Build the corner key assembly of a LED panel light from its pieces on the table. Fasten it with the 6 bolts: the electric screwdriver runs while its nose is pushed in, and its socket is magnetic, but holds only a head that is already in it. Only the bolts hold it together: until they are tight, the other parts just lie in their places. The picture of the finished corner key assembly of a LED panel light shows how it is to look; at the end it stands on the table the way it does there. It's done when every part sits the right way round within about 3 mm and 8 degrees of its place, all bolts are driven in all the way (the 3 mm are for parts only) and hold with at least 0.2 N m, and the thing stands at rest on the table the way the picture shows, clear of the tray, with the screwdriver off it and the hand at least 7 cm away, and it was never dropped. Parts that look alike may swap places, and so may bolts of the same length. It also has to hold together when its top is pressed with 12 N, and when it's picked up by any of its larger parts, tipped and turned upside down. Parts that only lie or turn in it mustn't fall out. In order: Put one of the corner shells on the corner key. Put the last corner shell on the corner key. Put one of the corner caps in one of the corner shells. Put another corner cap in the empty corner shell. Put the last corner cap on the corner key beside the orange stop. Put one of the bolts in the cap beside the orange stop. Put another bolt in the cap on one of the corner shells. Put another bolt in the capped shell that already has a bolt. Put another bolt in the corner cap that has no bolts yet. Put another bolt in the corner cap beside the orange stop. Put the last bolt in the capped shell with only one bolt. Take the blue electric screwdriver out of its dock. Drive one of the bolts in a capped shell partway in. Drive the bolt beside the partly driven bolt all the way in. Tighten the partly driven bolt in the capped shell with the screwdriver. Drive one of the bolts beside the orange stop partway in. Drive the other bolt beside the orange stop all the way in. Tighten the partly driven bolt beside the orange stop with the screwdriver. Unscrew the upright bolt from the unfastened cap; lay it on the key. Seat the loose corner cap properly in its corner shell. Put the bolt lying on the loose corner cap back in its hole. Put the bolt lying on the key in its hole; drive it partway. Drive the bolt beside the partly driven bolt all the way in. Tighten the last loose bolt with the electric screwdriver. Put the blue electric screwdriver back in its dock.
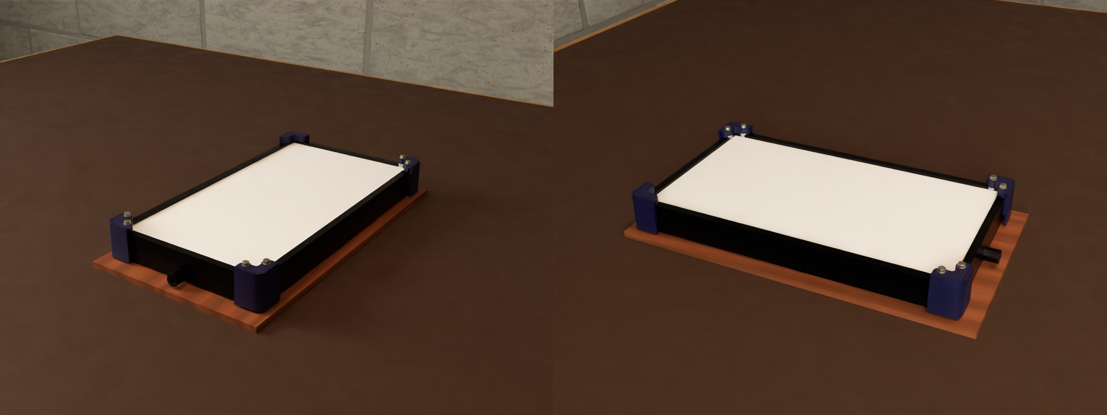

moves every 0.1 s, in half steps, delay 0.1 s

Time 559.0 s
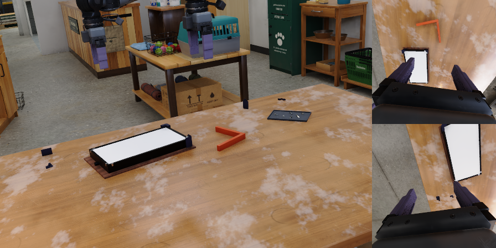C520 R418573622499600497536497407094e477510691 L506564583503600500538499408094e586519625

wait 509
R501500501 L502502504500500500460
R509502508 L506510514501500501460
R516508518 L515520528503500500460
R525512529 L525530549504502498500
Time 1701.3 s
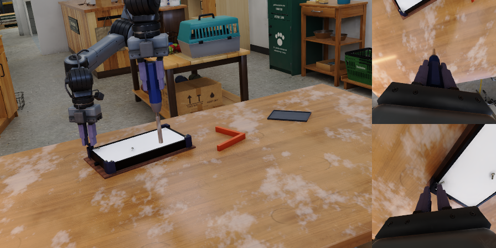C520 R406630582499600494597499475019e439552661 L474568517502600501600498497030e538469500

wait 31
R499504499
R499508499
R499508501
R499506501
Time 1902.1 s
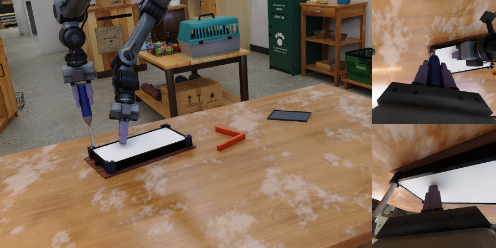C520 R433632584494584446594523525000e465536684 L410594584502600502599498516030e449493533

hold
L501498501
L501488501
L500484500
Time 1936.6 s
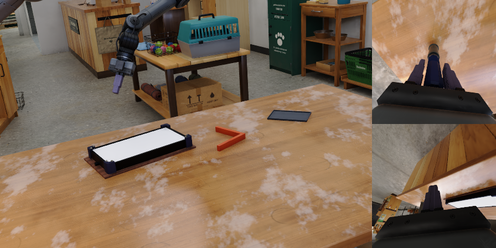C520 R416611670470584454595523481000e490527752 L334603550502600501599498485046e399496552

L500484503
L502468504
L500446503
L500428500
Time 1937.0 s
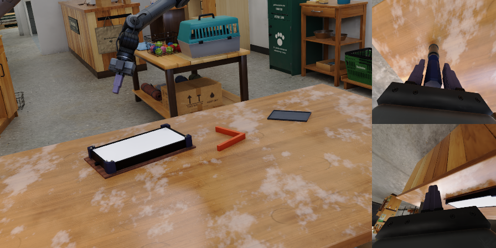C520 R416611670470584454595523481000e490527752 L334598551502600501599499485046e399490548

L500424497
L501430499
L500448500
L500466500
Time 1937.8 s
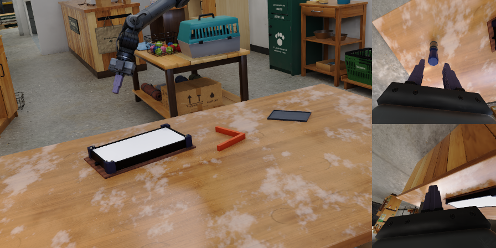C520 R416611670470584454595523481000e490527752 L334579551502600501599499485046e400478541

hold
hold
hold
hold
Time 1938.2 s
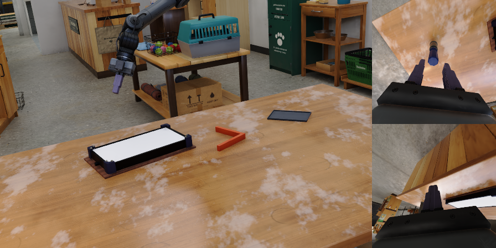C520 R416611670470584454595523481000e490527752 L334579551502600501599498485046e400479541

hold
hold
hold
hold
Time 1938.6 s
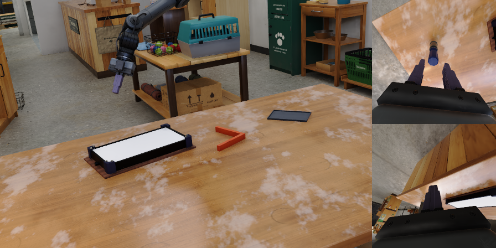C520 R416611670470584454595523481000e490527752 L334579551502600501599498485046e400479541

done
